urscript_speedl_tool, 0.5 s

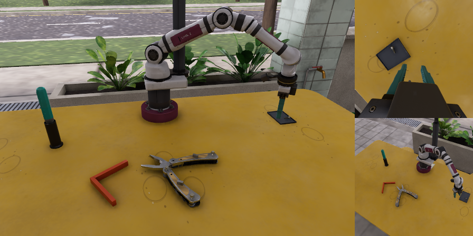R 423 478 922, 6 99 14, -44 15 -89, 38. Camera 548, 0 48 88, 100 0 0

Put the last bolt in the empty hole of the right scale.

speedl(in_tool([0.066, -0.131, 0.062, -0.24, 0.08, -0.38]), a=5)
rq_move(133)
